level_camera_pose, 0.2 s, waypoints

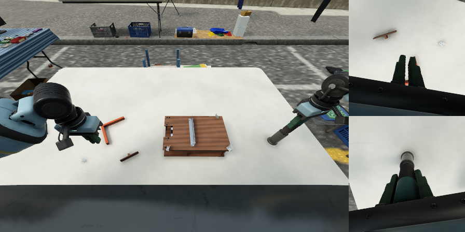R 525 449 309, 1 100 -3, -97 1 -26, 32. L -301 429 222, 0 100 0, -100 0 0, 8. Base. Camera 611, 0 78 62, 100 0 0
R631612327501600497403501474032 L425607306500600500400500500008 B500500500

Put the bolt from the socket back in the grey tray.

R631612327501600497403501474062 L425607306501600500400501500009
